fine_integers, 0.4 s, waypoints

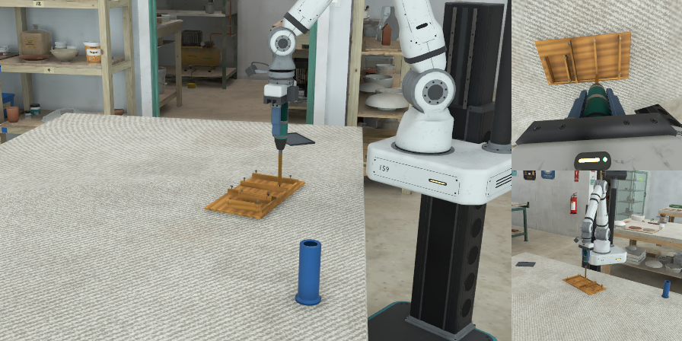R 349 -255 943, 0 0 -100, -94 -35 0, 35. Base. Camera 1557 851 1335, -68 -67 -30, -71 71 1
34888,-25491,94258,-25771,17892,39,3526,0,0,0

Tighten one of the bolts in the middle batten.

34779,-25626,94292,-25777,17893,29,2540,1,0,0
